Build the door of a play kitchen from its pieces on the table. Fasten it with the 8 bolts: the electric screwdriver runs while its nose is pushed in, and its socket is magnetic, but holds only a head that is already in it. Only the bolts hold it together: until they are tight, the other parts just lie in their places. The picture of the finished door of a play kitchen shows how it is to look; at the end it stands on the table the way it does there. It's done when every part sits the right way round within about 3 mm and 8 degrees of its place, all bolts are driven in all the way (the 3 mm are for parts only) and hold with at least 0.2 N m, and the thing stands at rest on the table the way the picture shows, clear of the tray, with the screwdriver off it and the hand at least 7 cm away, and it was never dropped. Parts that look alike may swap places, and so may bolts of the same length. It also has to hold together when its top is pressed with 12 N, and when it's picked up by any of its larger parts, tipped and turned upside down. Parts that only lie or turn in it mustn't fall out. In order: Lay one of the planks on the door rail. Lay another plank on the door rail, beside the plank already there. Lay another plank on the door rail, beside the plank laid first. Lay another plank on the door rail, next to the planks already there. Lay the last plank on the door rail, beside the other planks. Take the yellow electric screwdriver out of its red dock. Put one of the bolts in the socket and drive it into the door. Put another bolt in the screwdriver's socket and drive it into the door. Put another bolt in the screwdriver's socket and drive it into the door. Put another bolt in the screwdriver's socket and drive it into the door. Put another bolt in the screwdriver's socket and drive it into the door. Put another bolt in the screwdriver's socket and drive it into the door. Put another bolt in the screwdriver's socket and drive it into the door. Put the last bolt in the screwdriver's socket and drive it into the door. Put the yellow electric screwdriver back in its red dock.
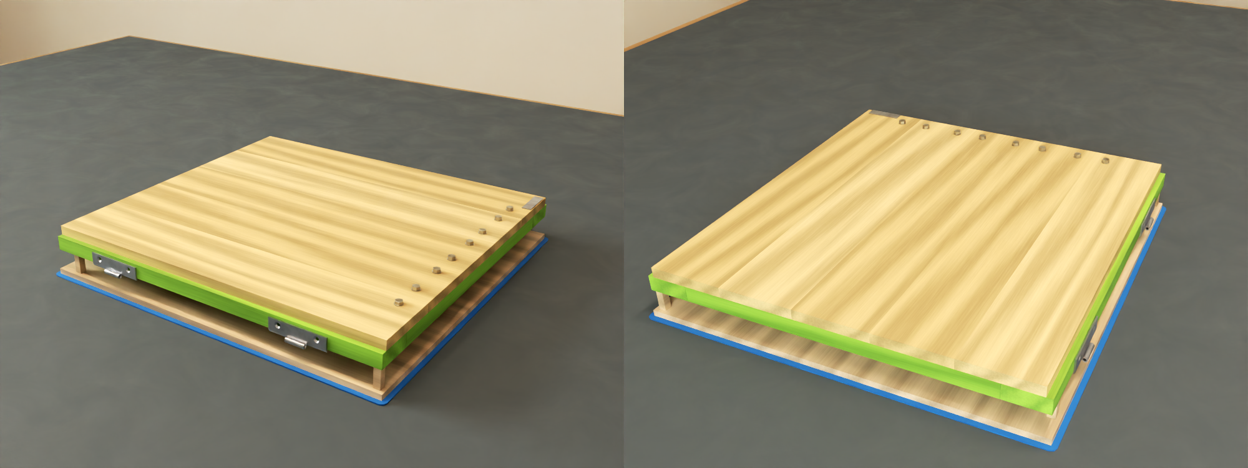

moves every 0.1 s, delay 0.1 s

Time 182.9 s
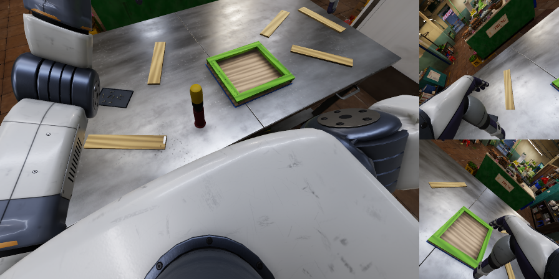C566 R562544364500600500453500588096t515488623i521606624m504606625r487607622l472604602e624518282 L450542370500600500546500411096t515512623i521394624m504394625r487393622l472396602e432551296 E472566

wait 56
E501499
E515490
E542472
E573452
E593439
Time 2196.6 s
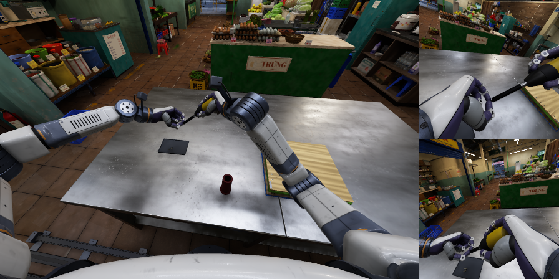C548 R491580356429566525523488597027t516524624i523565625m507567625r490543556l478542551e574610295 L471604363576560474469497405000t518459606i519447608m507456565r490458557l479459552e377564288 E500548

hold
hold
hold
Rt503529490
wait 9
Ri499488496 L501499500
hold
hold
hold
hold
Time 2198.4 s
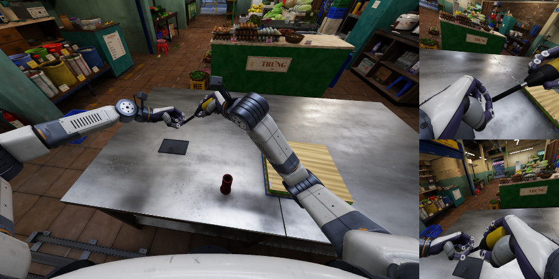C548 R491580356429566525523488597027t516524624i524565625m507567625r490543556l478542551e574610295 L471604363576560474469497405000t518459606i519447608m507456565r490458557l479459552e377564288 E500548

hold
hold
Lt502497499
hold
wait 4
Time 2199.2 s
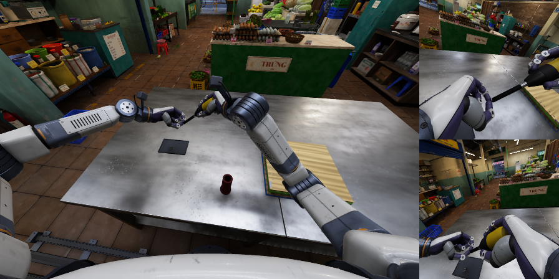C548 R491580356429566525523488597027t516524624i524565625m507567625r490543556l478542551e574610296 L471604363576560474469497405000t518459606i519447608m507456565r490458557l479459552e377564288 E500548

hold
Lt502495498i501505497
L501499500t502491495i502508495
Rt504529490 Lt502490494i502510493m500500499l500499500
Lt502490494r499499499l500499499
L502498499i500511493m500499498
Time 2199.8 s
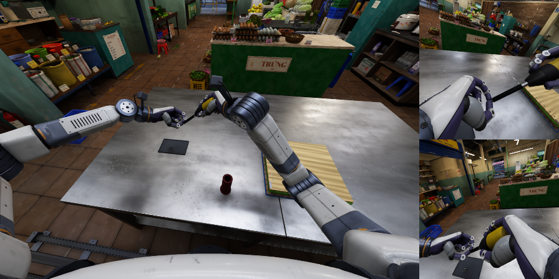C548 R491579356429566525523488597027t516524624i524565625m507567625r490543556l478542551e574610296 L471604363576560474469497405000t518459606i521447608m507456564r490458557l478458552e377564288 E500548

L503497499
L504496499
L505495498
L506495498i501510493
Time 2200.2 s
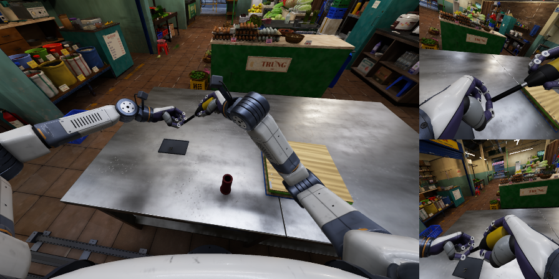C548 R491579356429566525523488597027t516524624i524565625m507566625r490543556l478542551e574610296 L472604363576560474469497405000t518459606i520447608m507455563r490457556l478458551e377563288 E500548

L506495498
L506494498500500500500
L505494499500499501500
L504494499500499502500
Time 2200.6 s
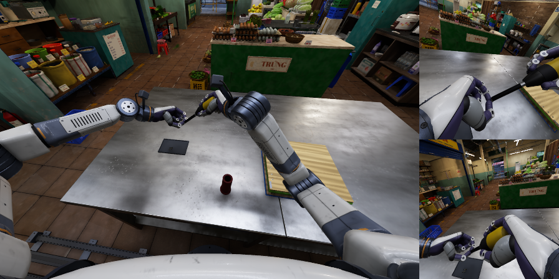C548 R492579356429566526523487596027t515524624i524564625m507567625r490543556l478542551e574610296 L472603363575560474470496405000t518459606i520447608m507455563r490457556l478458551e377562289 E500548

L504495499499498504500
L504496499499498504500t503490494
L504496499500500501500
L503498499501502498500
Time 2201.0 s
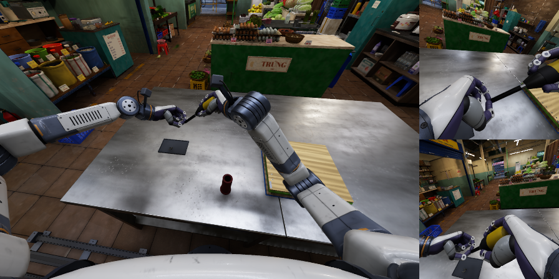C548 R491579356429566525523487597027t515523624i524564625m507567625r490543556l478542551e574610296 L473602363574563474472494404000t518459606i520447608m507455563r490457556l478458551e377559289 E500548

L503498499502502496500
L503498499502502496500
R497503500t505530490
hold
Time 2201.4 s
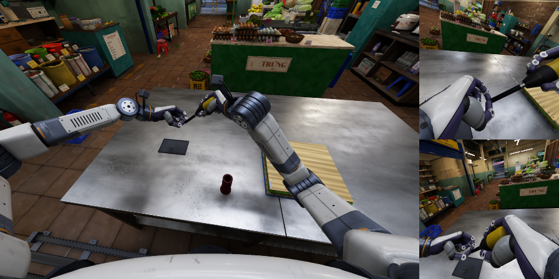C548 R492579356429566525523488597027t515523624i524564625m507567625r490543556l478542551e574610296 L473603363576560474469497405000t518459606i520447608m507455563r490457556l478458551e377562289 E500548

hold
hold
hold
hold
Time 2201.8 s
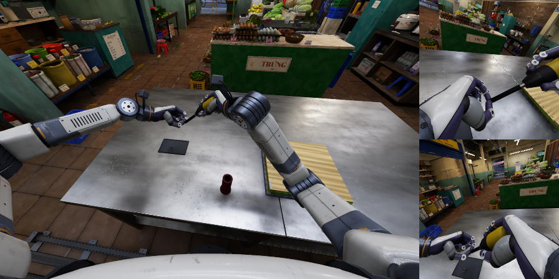C548 R491579356429566525523488597027t516523624i524564625m507567625r490543556l478542551e574610296 L473603363576560474469497405000t518459606i520447608m507455563r490457556l478458551e377562289 E500548

Rm499487495
Lt503491495i501510494r500499499l500500499
L502497499t502496498i500505497m500499497r500499498l500499498
L502498499t501500500i499502499m500500499l500500499
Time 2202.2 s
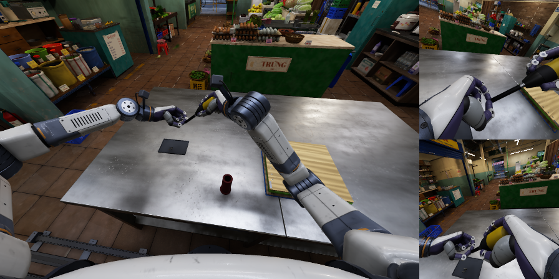C548 R491579356429566525523488597027t516523624i524564625m506566625r490543556l478542551e574610296 L473603363576560474469497405000t518459606i520447608m507454562r490457556l478458550e377563289 E500548

L501499499m500501503r500501502l501501502
Lt501499500m500502506r500502505l501502504
L500499500m500501506r500502505l501502505
L500501501m500501504r500501504
